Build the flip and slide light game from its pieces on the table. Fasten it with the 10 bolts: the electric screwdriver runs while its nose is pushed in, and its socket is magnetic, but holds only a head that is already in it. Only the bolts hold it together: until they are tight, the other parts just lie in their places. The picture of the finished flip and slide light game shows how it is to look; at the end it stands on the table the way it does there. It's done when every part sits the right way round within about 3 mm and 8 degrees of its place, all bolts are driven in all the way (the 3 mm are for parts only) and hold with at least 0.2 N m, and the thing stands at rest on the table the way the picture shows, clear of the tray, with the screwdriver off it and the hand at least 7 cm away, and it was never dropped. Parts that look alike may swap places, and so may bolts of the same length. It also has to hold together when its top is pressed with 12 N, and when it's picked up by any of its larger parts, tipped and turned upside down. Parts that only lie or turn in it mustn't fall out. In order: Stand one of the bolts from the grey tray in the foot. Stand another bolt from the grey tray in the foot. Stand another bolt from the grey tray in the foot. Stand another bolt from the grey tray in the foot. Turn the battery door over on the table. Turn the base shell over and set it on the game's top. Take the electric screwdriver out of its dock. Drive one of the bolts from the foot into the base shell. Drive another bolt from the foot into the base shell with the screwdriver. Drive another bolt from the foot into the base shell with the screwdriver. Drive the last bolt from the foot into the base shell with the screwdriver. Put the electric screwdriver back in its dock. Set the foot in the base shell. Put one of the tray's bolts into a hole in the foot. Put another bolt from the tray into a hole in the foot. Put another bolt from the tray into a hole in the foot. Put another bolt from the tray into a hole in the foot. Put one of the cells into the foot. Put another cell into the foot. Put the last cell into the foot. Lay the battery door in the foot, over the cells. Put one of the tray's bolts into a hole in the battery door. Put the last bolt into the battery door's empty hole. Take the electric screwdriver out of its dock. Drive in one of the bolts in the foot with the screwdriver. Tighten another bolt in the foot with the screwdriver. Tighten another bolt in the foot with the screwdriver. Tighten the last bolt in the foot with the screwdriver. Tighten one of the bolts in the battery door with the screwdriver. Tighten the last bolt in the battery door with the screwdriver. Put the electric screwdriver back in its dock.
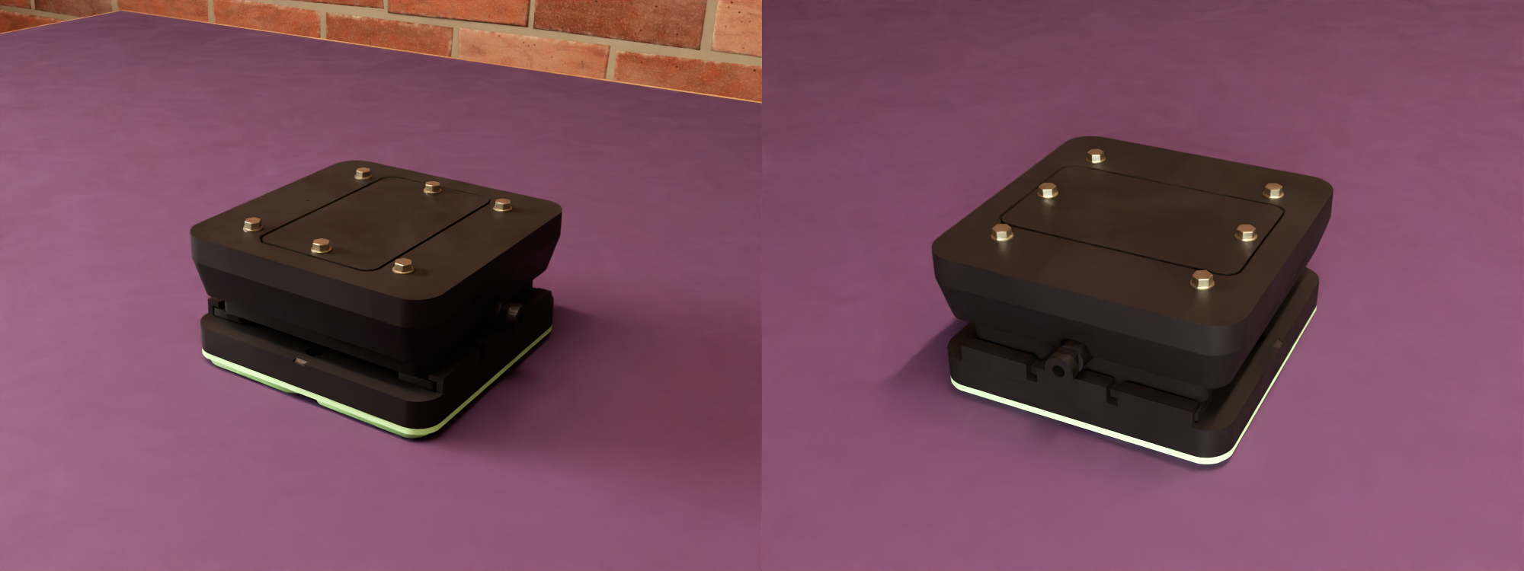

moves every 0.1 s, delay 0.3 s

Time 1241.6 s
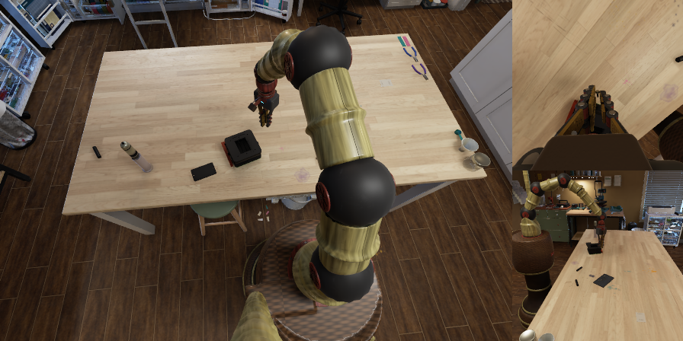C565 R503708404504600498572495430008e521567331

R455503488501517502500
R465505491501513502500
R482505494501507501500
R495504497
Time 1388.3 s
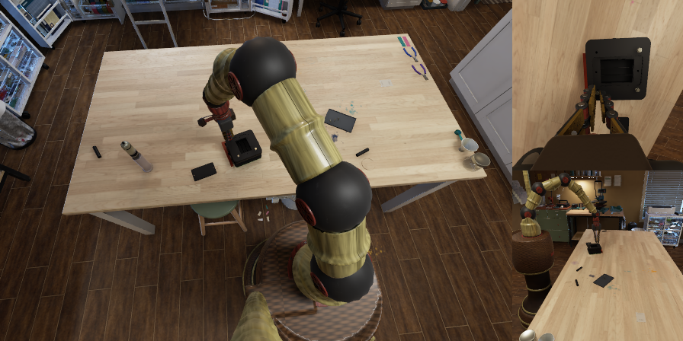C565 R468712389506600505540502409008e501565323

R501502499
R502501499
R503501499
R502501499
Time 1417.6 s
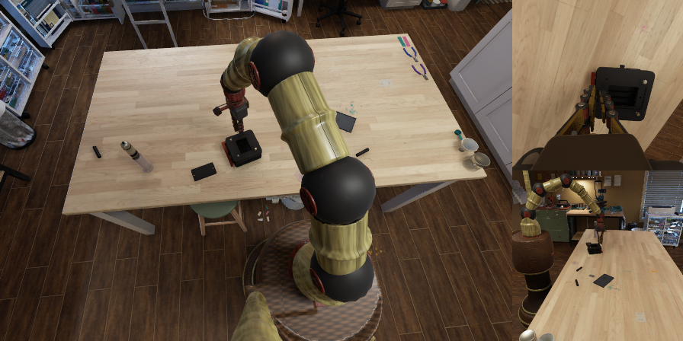C565 R479711399503600500549499413008e509567329

R500501498
hold
hold
hold
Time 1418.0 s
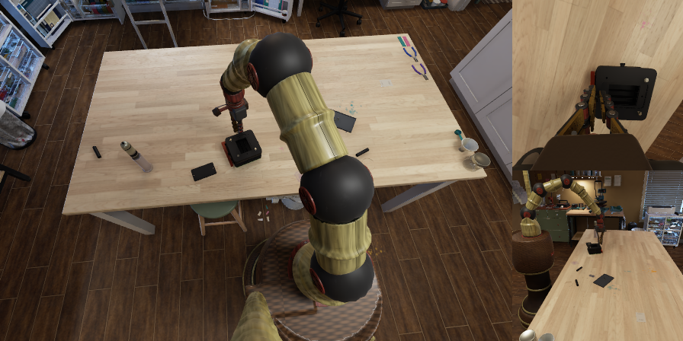C565 R478712399502600500548499412008e509568330

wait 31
R501500500500498500500
R501502502500496500500
R501503502500496500500
R502503501
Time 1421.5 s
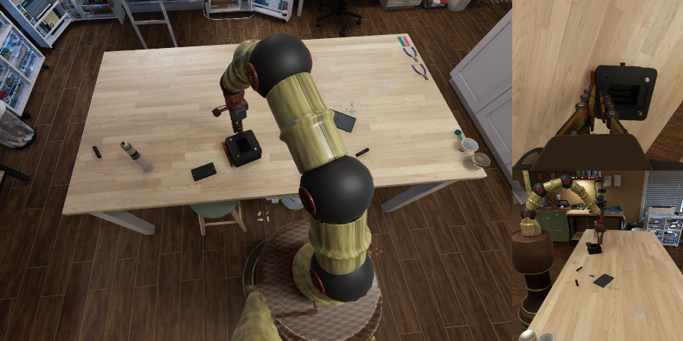C565 R478712399502600500548499412008e509569330

R502502499
R501500499
R500499499
R500499500
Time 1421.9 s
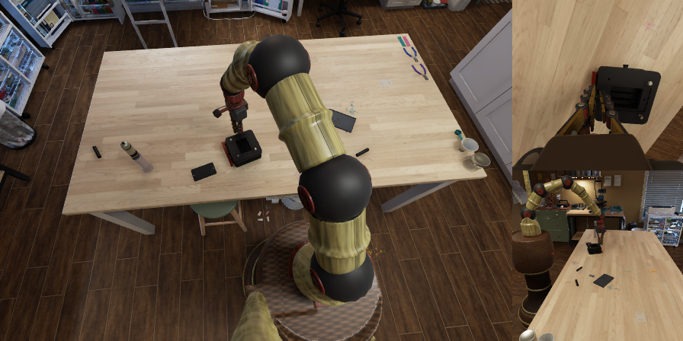C565 R478714399502600499552498414008e508570331

R501500500
R501500500
R501500499
R501498499
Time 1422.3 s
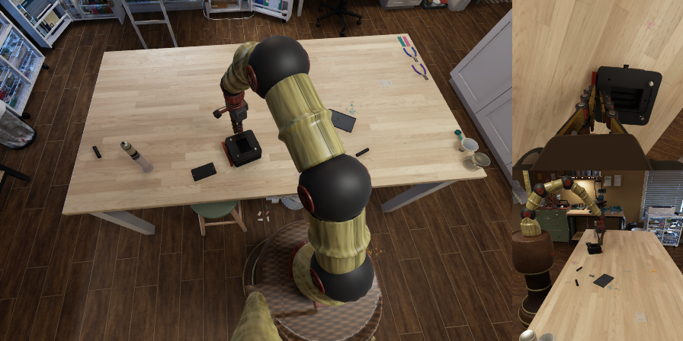C565 R478715400502600500552498414008e508571332

hold
hold
hold
hold
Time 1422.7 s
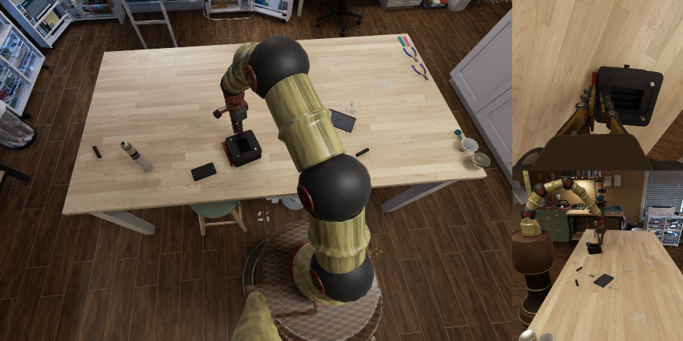C565 R478715400502600500552498414008e508571332

hold
hold
hold
R501498499500499500505
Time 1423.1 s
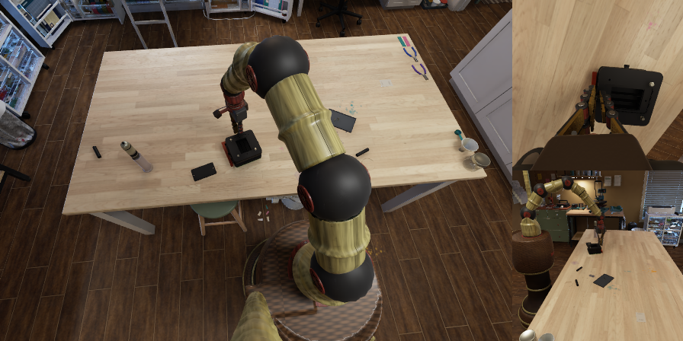C565 R478715400502600500552498414008e508571332

hold
hold
hold
hold
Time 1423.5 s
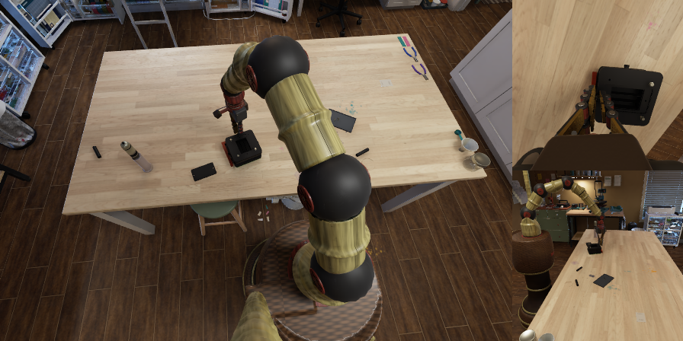C565 R478715400502600499552498415008e508571331

hold
hold
hold
hold
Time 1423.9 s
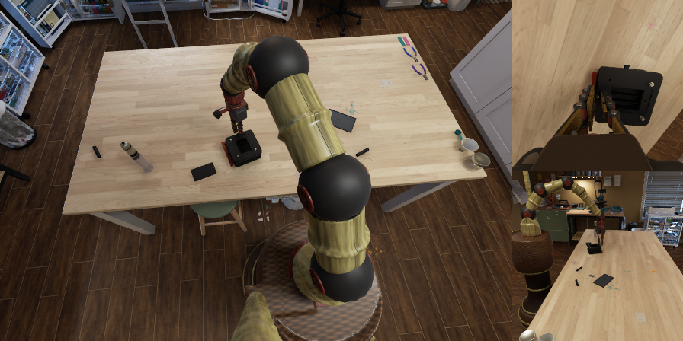C565 R478715400503600499552498415013e508571331

hold
hold
hold
hold
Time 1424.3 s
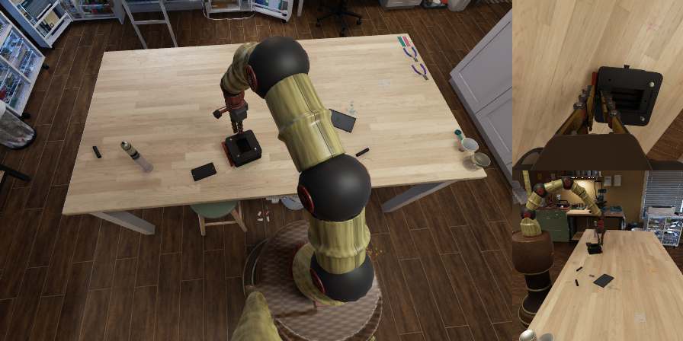C565 R478715400503600499552498415013e508571331

hold
hold
hold
hold
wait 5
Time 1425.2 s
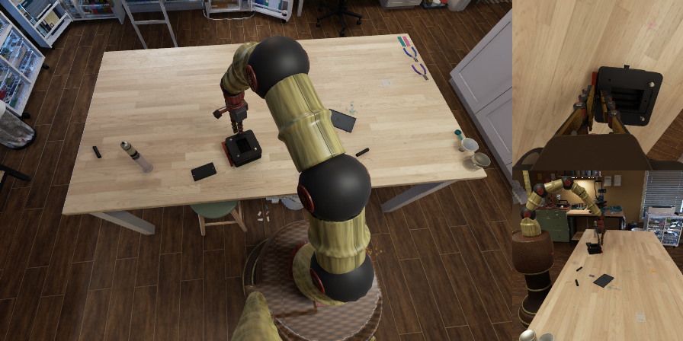C565 R478715400502600499552498415013e508571331

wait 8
R502496499500501501500
R502493499499501503500
R502491500496501507500
R503492500493501511500
R504495501491502516500
R504496501489503520500
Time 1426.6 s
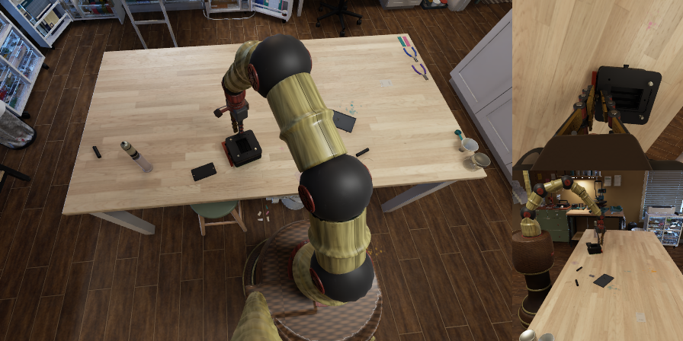C565 R478713400498600497551499414013e510570332

R504497501488503522500
R503499501488503522500
R502499501488503522500
R502500500489503522500
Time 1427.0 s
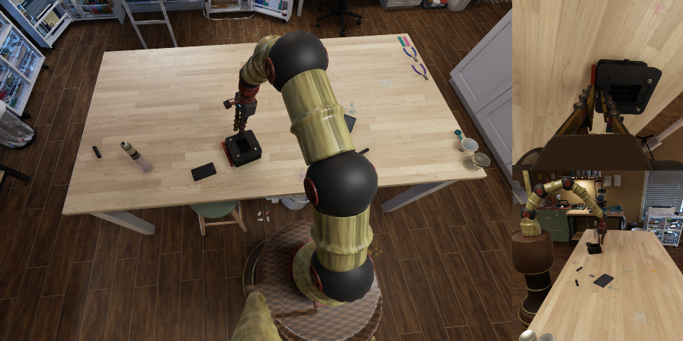C565 R479712400477596485549498413013e517571336

R504500500489504523500
R504500500489504523500
R504500501489503523500
R504500500490503523500
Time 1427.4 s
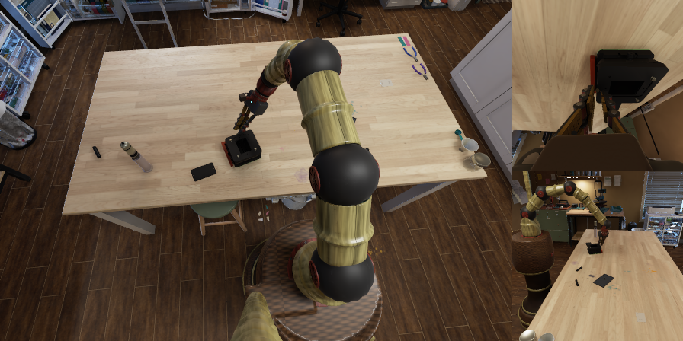C565 R480712400446579471546499411013e530583345

R504501499491503522500
R503500499492503519500
R502500499494502514500
R501499499497502509500
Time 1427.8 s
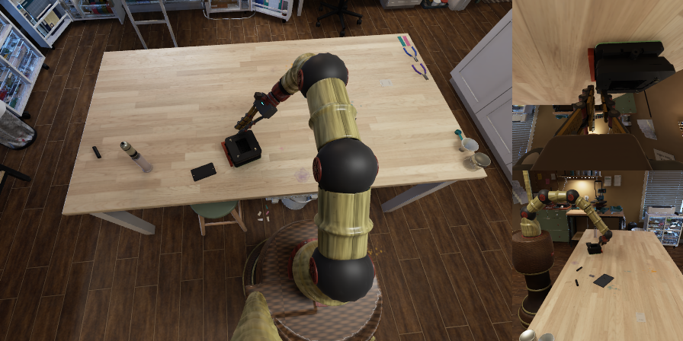C565 R481713401424554464542499409013e538598352

R501499498498501505500
R501499498499501503500
R501500498499500503500
R500499499499500502500
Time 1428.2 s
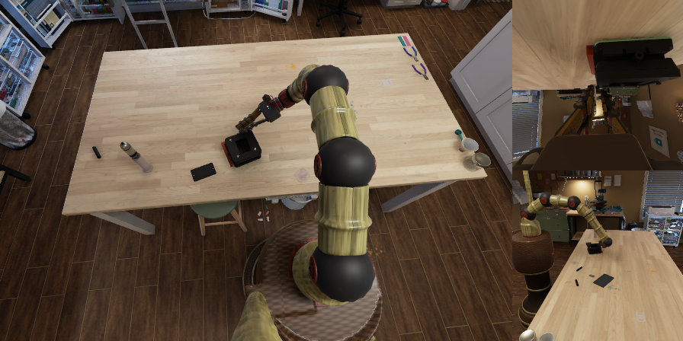C565 R481713401417541463540500408013e541606355

R500499500499500501500
hold
R501498498
hold
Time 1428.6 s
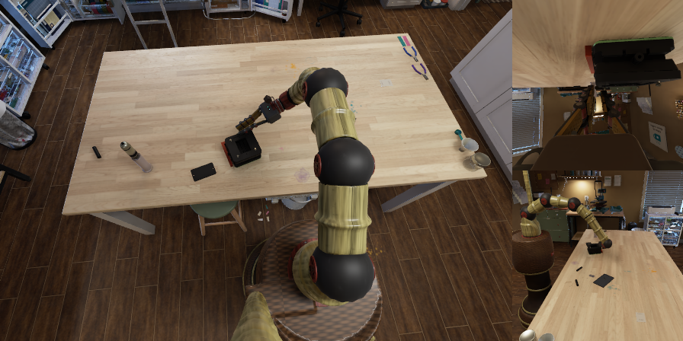C565 R481714401415538463540499408013e542608356

hold
hold
hold
hold
